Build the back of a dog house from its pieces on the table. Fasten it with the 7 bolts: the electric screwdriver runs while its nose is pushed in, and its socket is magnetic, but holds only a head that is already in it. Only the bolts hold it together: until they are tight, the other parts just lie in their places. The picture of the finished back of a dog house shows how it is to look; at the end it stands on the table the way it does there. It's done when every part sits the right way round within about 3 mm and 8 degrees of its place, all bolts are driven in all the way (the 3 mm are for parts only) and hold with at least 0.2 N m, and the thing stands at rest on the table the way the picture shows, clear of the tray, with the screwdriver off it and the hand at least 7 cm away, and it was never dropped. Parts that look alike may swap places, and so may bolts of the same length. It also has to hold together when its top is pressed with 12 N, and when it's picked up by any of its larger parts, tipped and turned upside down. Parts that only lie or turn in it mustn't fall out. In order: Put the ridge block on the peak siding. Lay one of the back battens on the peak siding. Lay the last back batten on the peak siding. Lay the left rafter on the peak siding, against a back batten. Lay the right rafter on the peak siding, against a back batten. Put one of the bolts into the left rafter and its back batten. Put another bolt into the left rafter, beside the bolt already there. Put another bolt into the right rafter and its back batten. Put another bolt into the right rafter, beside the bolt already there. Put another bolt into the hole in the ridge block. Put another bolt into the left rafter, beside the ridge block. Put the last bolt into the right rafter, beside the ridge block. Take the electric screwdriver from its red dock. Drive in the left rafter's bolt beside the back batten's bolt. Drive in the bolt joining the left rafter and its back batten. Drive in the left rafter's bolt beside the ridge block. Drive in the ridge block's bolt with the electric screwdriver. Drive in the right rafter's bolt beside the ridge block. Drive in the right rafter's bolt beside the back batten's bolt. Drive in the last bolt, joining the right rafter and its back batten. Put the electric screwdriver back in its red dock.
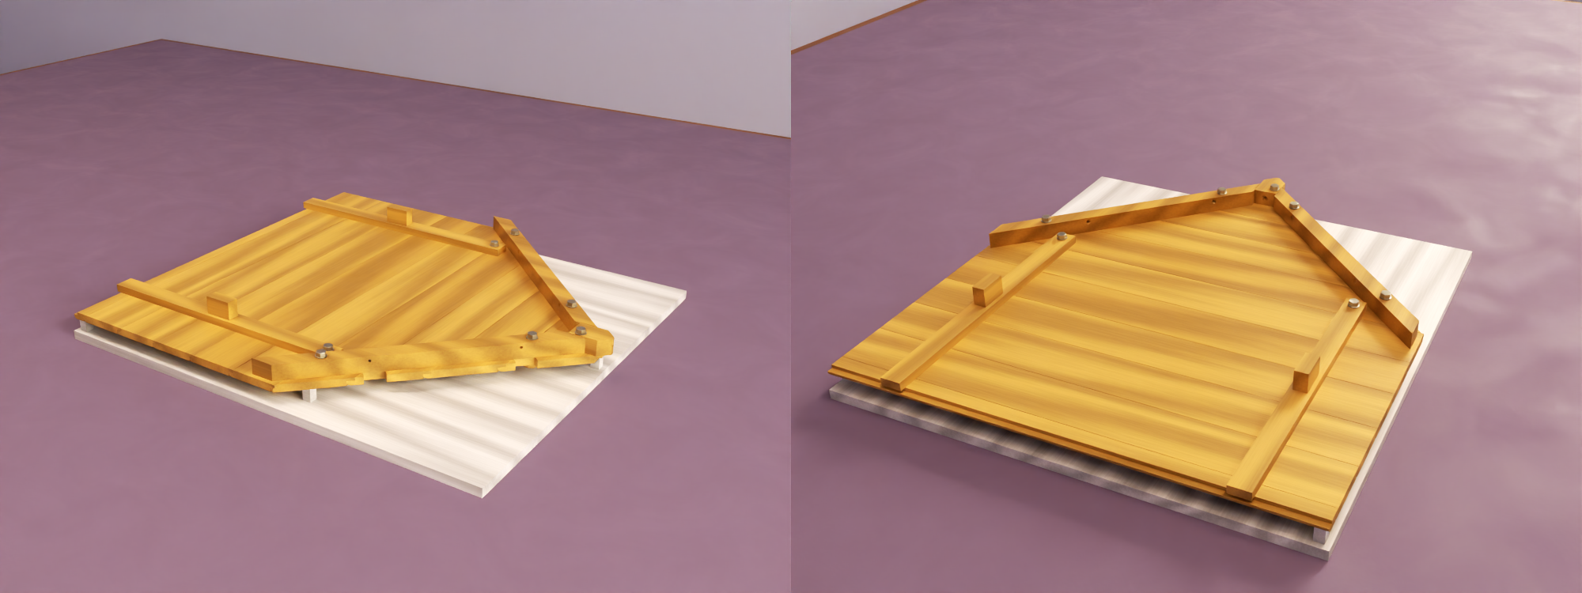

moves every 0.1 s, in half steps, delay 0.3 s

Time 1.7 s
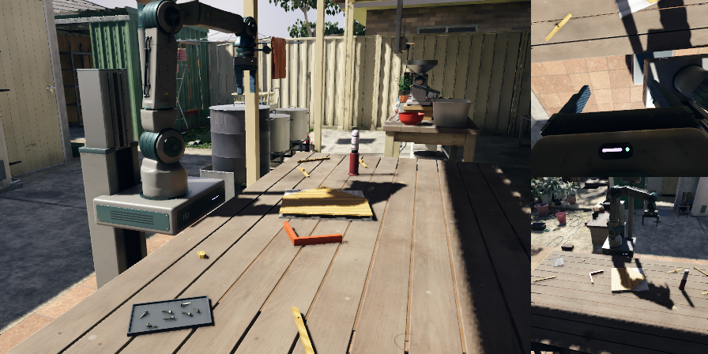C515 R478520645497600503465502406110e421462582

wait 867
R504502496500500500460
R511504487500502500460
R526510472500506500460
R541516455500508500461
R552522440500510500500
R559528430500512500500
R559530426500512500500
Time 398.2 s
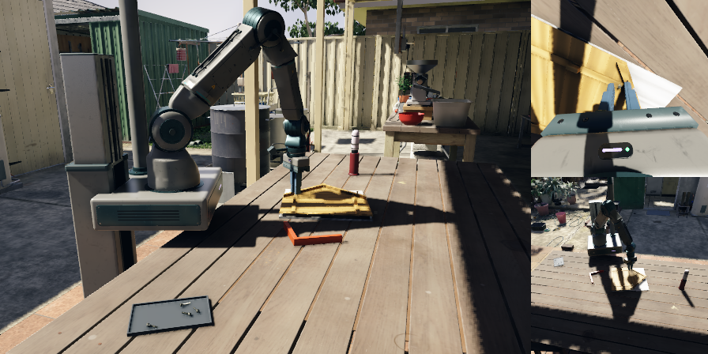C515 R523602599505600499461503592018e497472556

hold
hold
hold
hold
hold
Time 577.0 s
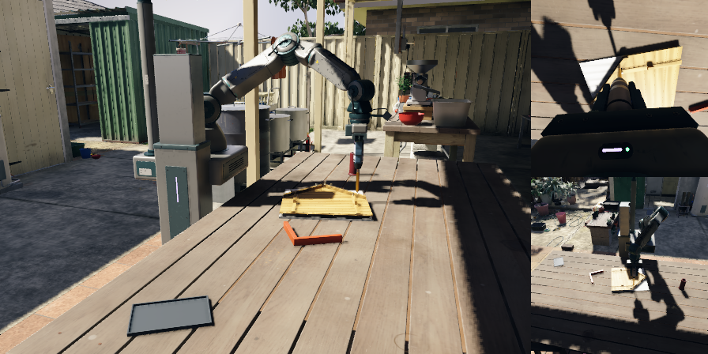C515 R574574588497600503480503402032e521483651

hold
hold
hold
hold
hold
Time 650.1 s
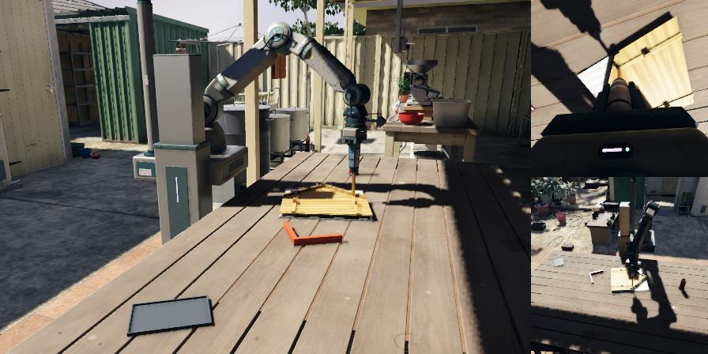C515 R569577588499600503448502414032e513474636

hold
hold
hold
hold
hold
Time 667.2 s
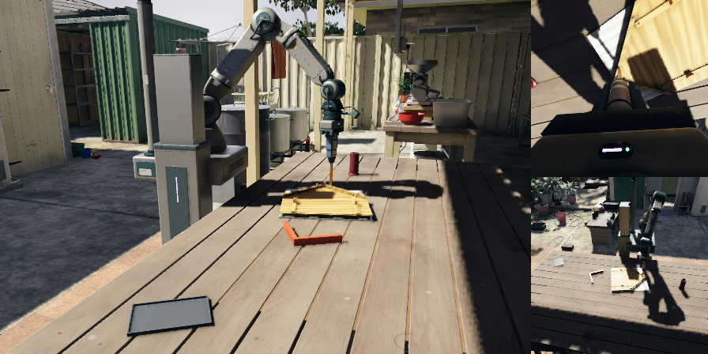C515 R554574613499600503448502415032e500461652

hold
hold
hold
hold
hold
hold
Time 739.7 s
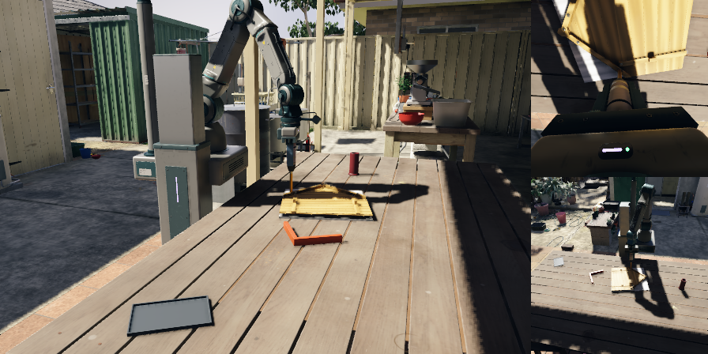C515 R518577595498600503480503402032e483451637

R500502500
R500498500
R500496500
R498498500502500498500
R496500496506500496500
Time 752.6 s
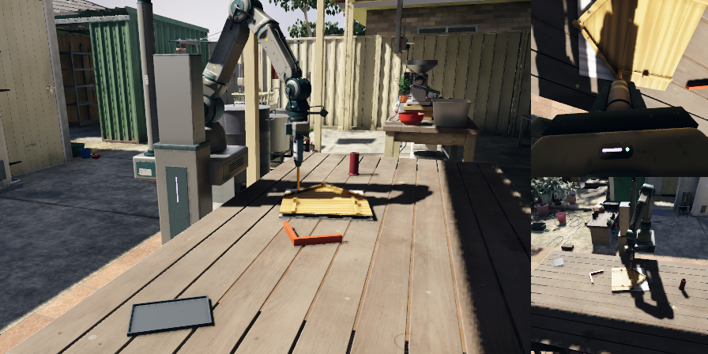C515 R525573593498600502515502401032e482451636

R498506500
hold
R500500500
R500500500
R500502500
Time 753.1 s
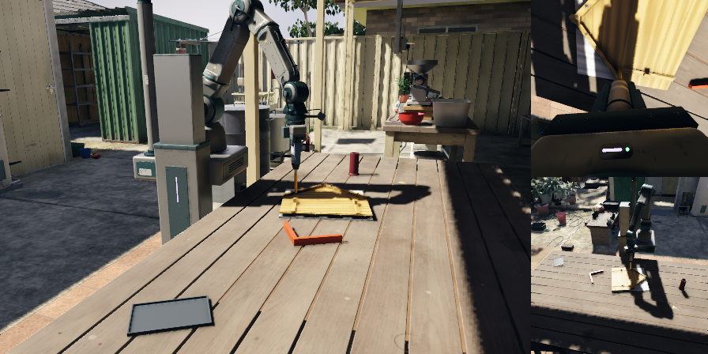C515 R523575593498600502515502401032e482451635

hold
hold
hold
hold
hold
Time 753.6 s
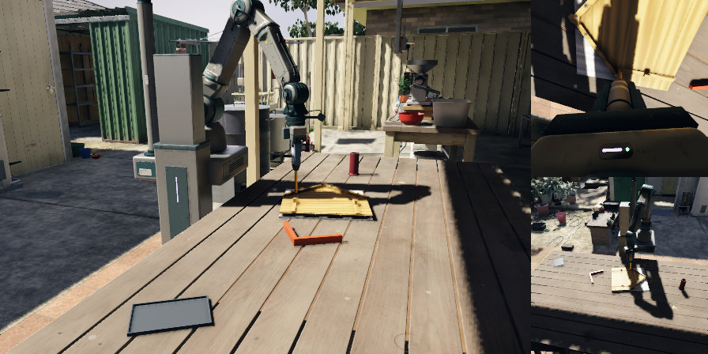C515 R523576593498600502515502401032e483451635

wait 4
R500500500
R500504500
R500508500
R500510500
hold
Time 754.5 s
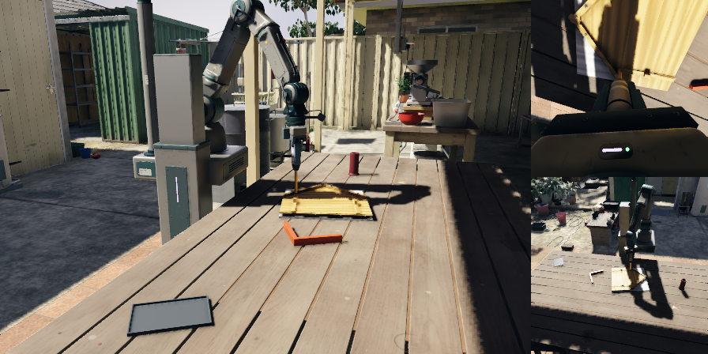C515 R523576593498600502515502401032e483451635

hold
hold
hold
R500506500
hold
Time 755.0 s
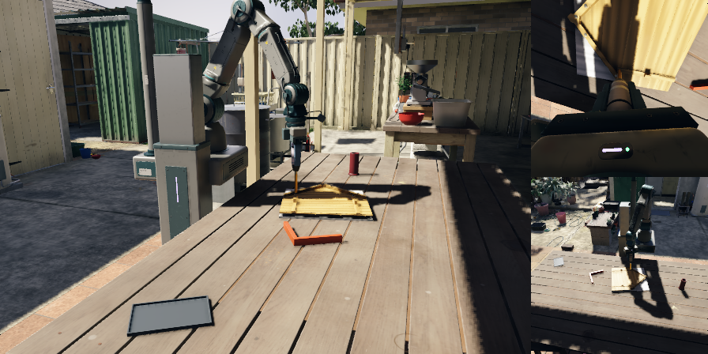C515 R523577593498600502515502401032e484452634

R500506500
hold
R500508500
hold
R500506500
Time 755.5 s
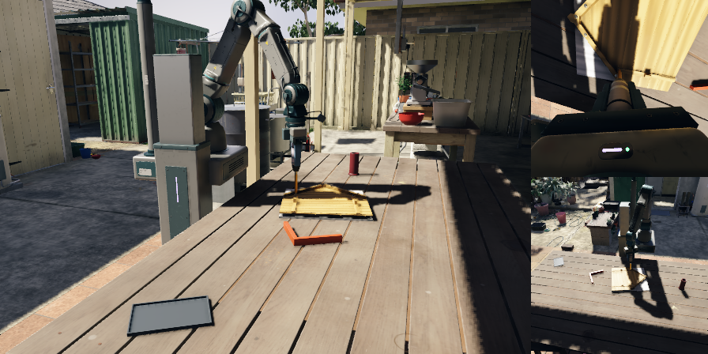C515 R523577593497600502515502401032e484452634

hold
hold
hold
R500506500
R500508500
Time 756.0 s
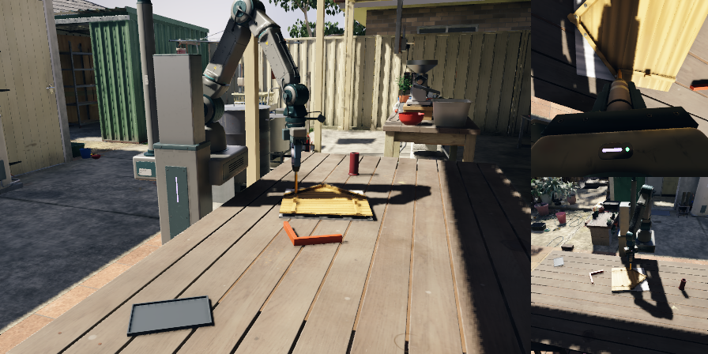C515 R523577593497600502515502401032e484452634

hold
hold
hold
hold
hold
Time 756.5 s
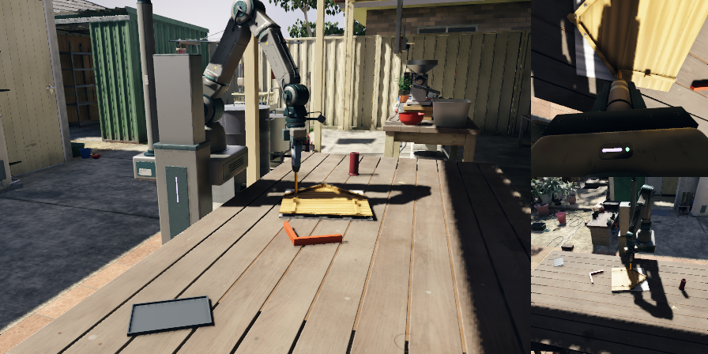C515 R523577593497600502515502401032e484452634

hold
hold
hold
hold
hold
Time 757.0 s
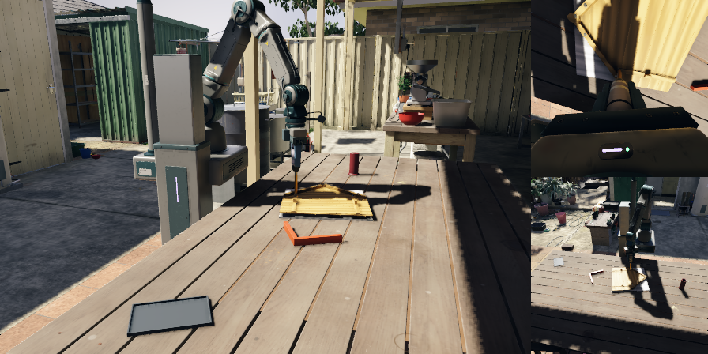C515 R523577593497600502515502401032e484452634

hold
hold
hold
hold
hold
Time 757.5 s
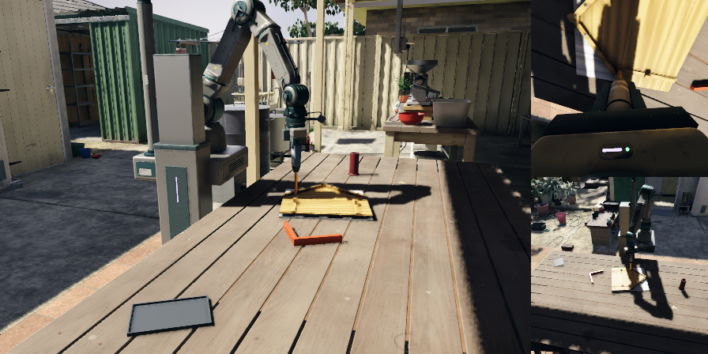C515 R523577593497600502515502401032e484452634

hold
hold
hold
hold
hold
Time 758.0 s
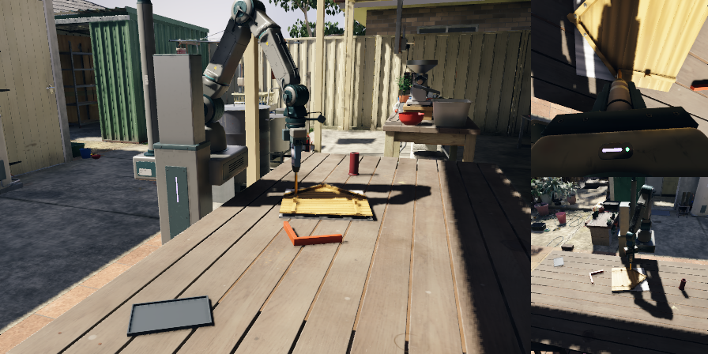C515 R523578593497600502515502401032e484452634

hold
hold
hold
hold
hold
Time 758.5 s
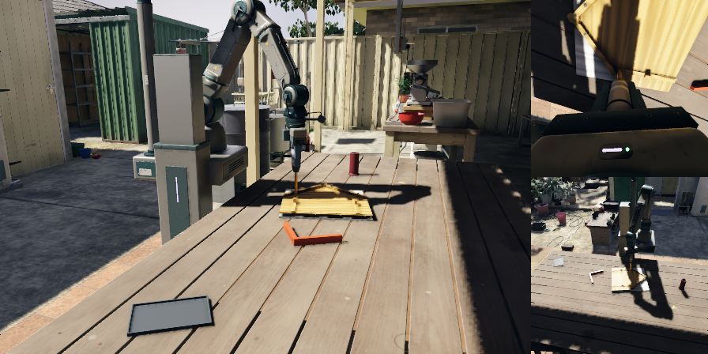C515 R523578593497600502515502401032e484452634

hold
hold
hold
hold
hold
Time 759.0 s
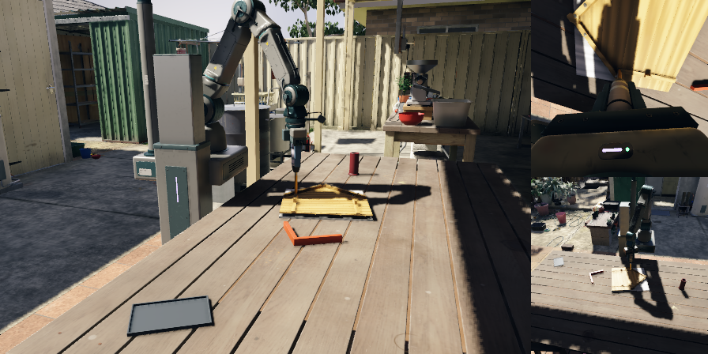C515 R523578593497600502515502401032e484452634

hold
hold
hold
hold
R500506500
hold
R500506500
R500508500
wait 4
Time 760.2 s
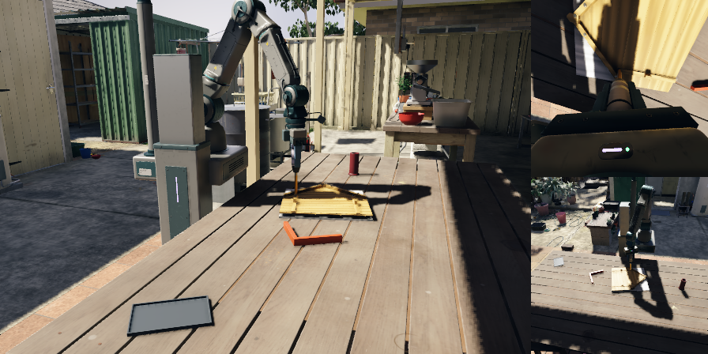C515 R523578593497600502515502401032e484452634

R500508500
hold
hold
hold
hold
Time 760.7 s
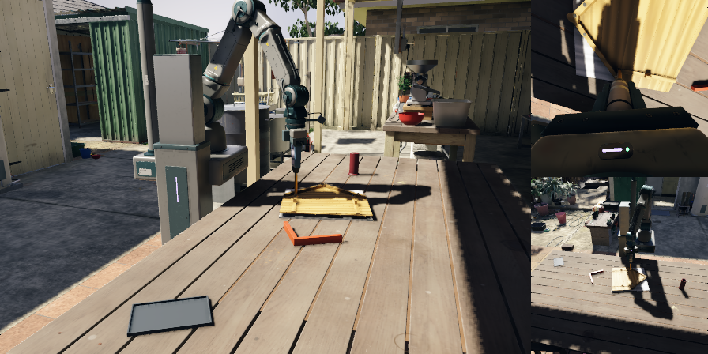C515 R523578593497600502515502401032e485452634

R500508500
hold
hold
hold
hold
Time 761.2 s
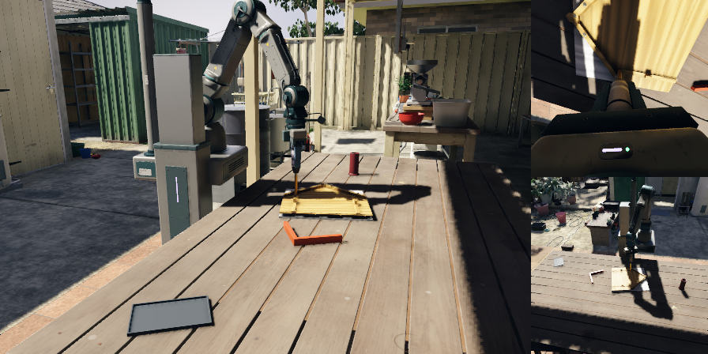C515 R523578593497600502515502401032e485453634

R500508500
hold
hold
hold
hold
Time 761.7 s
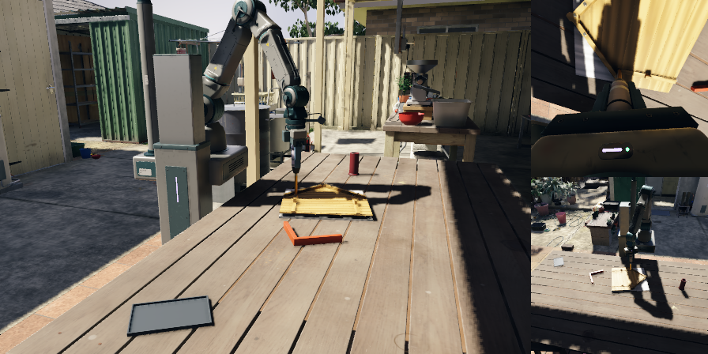C515 R523579593497600502515502401032e485453634

hold
R500508500
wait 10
R500504500
R500500500
R500498500
R500498500
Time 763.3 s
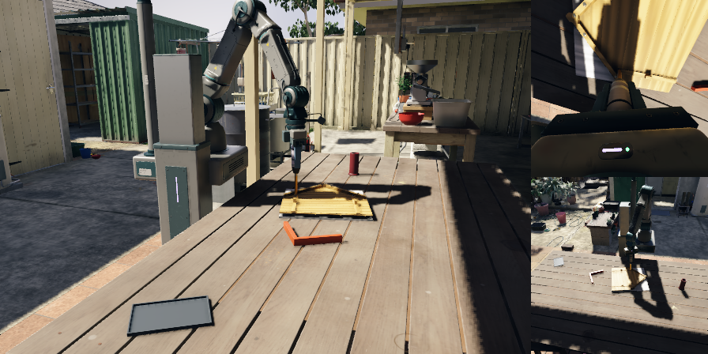C515 R523579593497600502515502401032e485453634

R502498502496500502500
R504500506492500505500
R509502513485500511500
R513502519479500516500
R516504523475500518500
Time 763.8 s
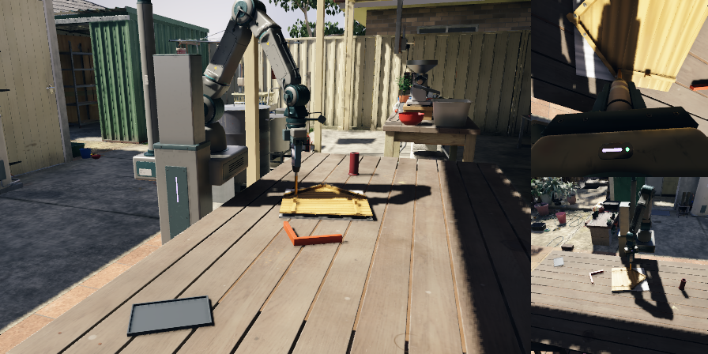C515 R523578593496600500515501401032e485452635

R518506525475500518500
R518508523477500518500
R516508523477500518500
R511508517483500511500
R507504512490500507500
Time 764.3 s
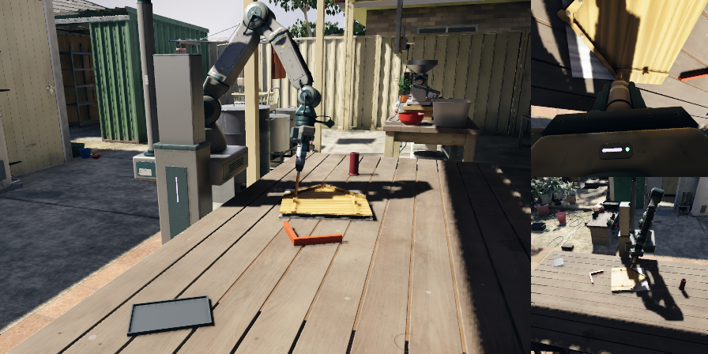C515 R528578599480596479516482403032e494456650

R504498506
R502492502500500500500
R500488500
R500486500
R500490500
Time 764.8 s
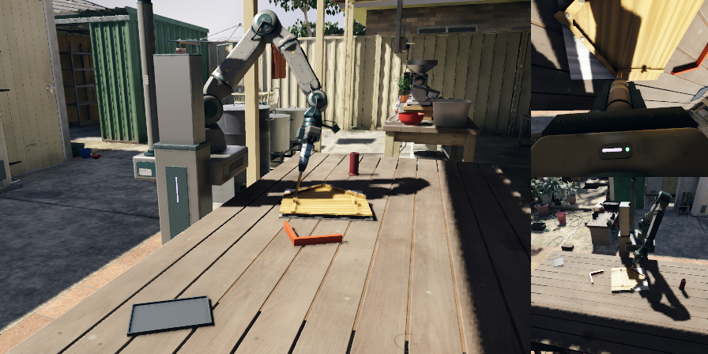C515 R530578603472591469518473405032e501462661

hold
hold
hold
hold
hold
hold
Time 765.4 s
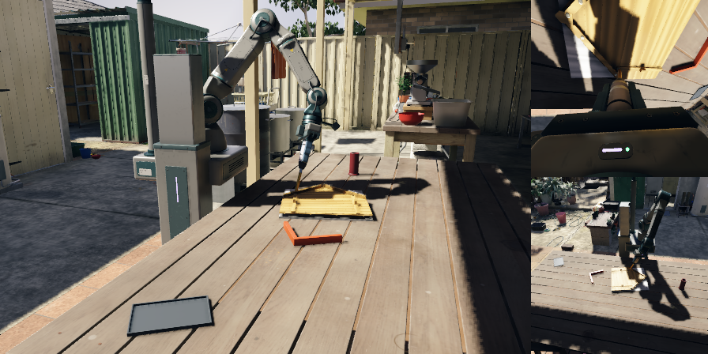C515 R530576603472591468518472406032e499461661

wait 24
R500492500
R500480500
R502460504
R509438511502498500500
R522432528504496500500
R538440551508494499500
R551458568510492499500
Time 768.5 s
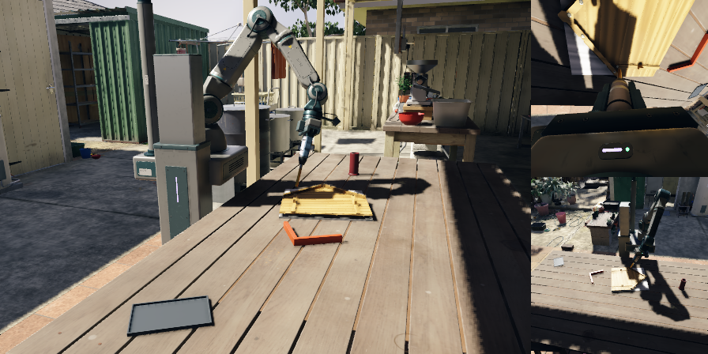C515 R531571603472591468518473406032e496458661

R558474576512490497500
R560484578512488495500
R560488580512488495500
R560490582512488495500
R560490582512488497500
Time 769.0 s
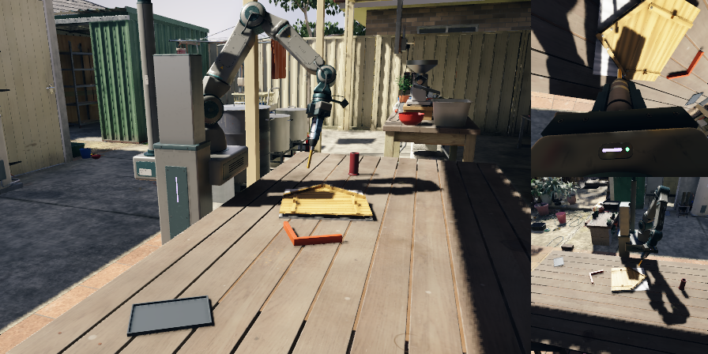C515 R543559618476593474525480405032e489454663

R562488582512488495500
R562488580514488495500
R562486580512488495500
R562486580512488495500
R560486584512488493500
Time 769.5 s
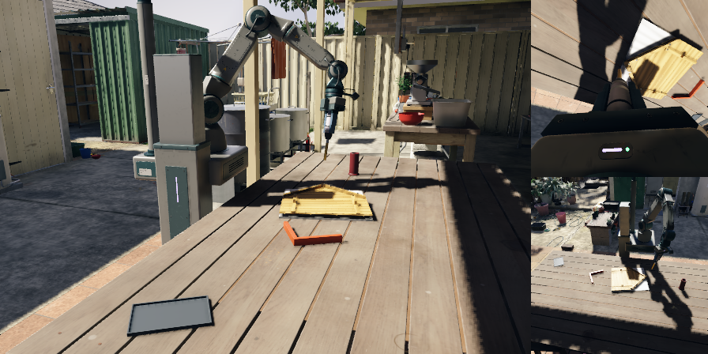C515 R560556640482597482535489407032e492457667

R560486582512488493500
R560484580512488493500
R560486580512488493500
R558486580510488493500
R556484580510488493500
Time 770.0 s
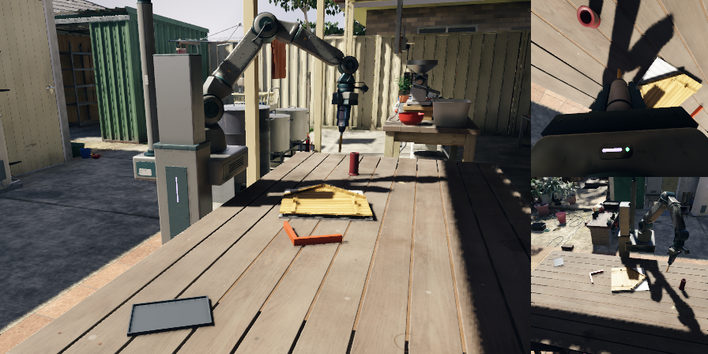C515 R576553661488599490545497411032e499462671

R551490570510490493500
R540502553508492495500
R526514532
R511524515502498498500
R502520506
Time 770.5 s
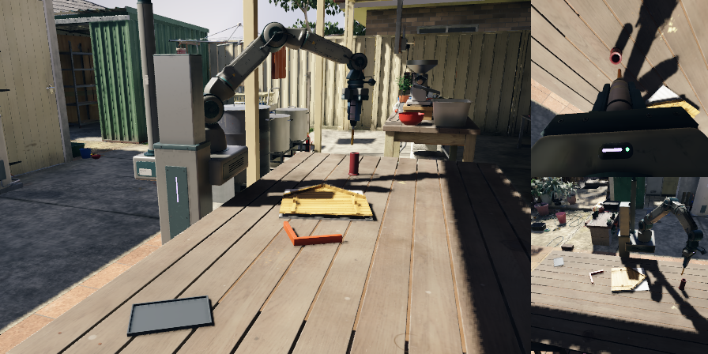C515 R591550681494600498554501416032e506470675

hold
R500500500
hold
hold
hold
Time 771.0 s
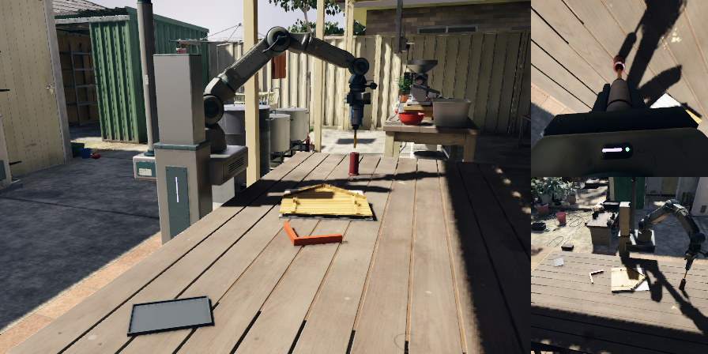C515 R594555684496600499555502417032e510474677

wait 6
R500504500502500500500
R500514500502500498500
R500534498
R498550500
R498562500
R500564498
R500564498
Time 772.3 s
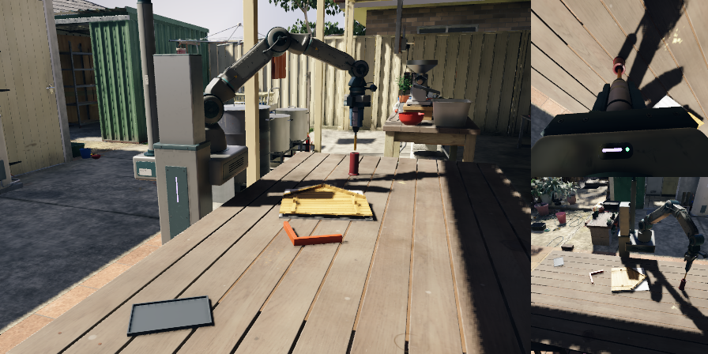C515 R594559684496600500555502417032e510475677

R500560502
R498548502
R498532500e507514508
R500520500
R500516500502500500500
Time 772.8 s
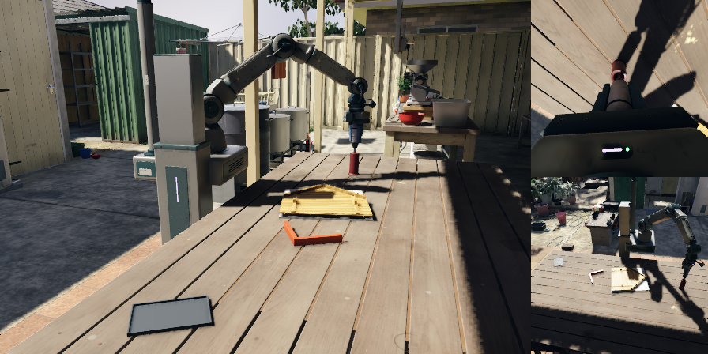C515 R594576684496600500555502417032e514481678

R500510500
R500504498500500500524
hold
hold
hold
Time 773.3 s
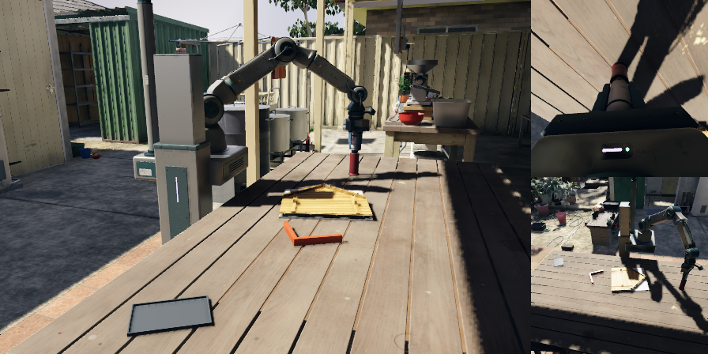C515 R594582684496600501555503417032e516484679

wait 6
R500498500
R500488500
R498474500
R498454500
R500434500
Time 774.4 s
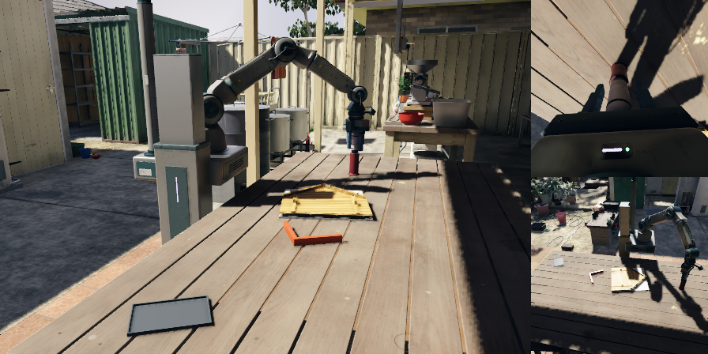C515 R594582684496600500555502417056e516484679

R500420500
R500418500
R500420500
R500424502
R498444500
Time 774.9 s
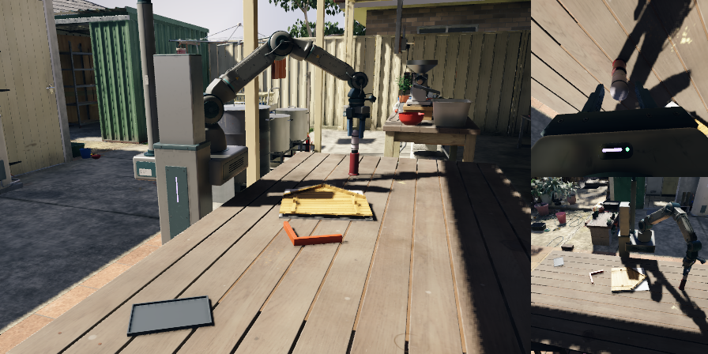C515 R594566684497600501555502417056e512478678

R500466500
R502486500
R500494500
hold
hold
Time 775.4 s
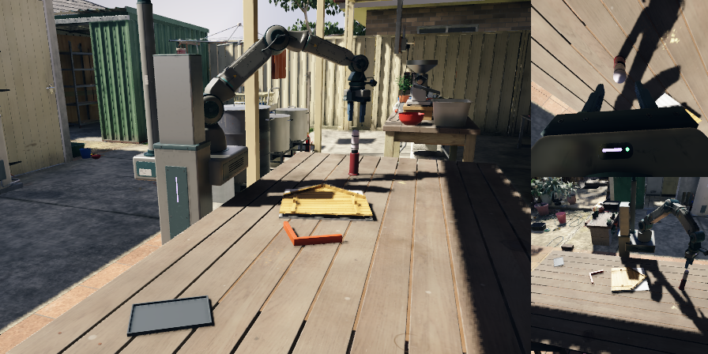C515 R594552684497600500555502417056e508473676

hold
hold
hold
hold
hold
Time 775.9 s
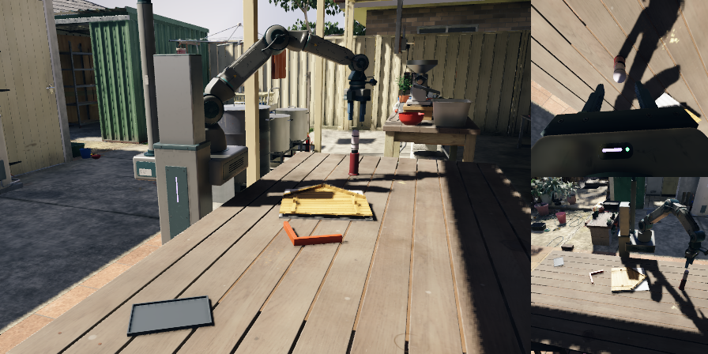C515 R594551684496600500555502417056e508473676

hold
hold
hold
hold
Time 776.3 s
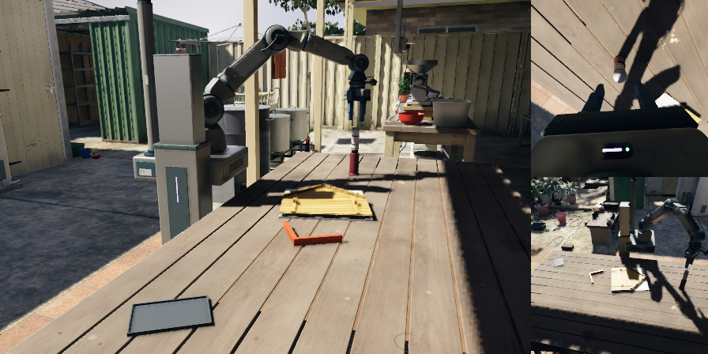C515 R594551684496600500555502417056e508473676

R500500500
done
